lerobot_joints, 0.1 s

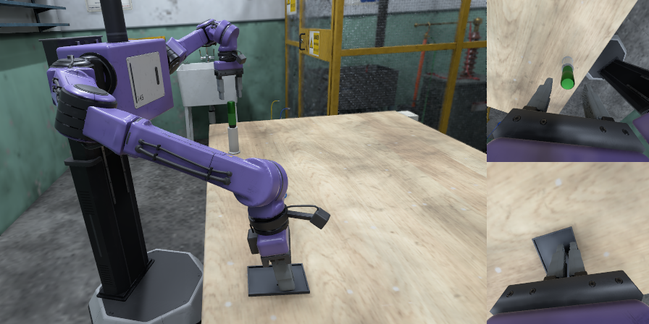R joints 86 54 71 58 83 68 -24, 622 -473 19, 20 3 -98, 13 -99 0, 11. L joints 136 69 60 139 -36 -105 -134, 334 212 227, 0 0 -100, -80 -60 0, 58. Torso joints 701. Camera 683 -969 469, -24 89 -38, 97 24 -5
{"right_j1.pos": 86.0, "right_j2.pos": 53.9, "right_j3.pos": 70.7, "right_j4.pos": 57.9, "right_j5.pos": 82.8, "right_j6.pos": 67.9, "right_j7.pos": -24.2, "right_grip.pos": 12, "left_j1.pos": 136.5, "left_j2.pos": 68.6, "left_j3.pos": 59.7, "left_j4.pos": 138.9, "left_j5.pos": -35.9, "left_j6.pos": -105.5, "left_j7.pos": -134.5, "left_grip.pos": 61, "t1.pos": 701.0}

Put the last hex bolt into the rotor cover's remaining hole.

{"right_j1.pos": 86.0, "right_j2.pos": 53.8, "right_j3.pos": 70.8, "right_j4.pos": 57.8, "right_j5.pos": 82.8, "right_j6.pos": 67.9, "right_j7.pos": -24.2, "right_grip.pos": 12, "left_j1.pos": 136.5, "left_j2.pos": 68.6, "left_j3.pos": 59.7, "left_j4.pos": 139.0, "left_j5.pos": -35.9, "left_j6.pos": -105.5, "left_j7.pos": -134.5, "left_grip.pos": 61, "t1.pos": 701.0}
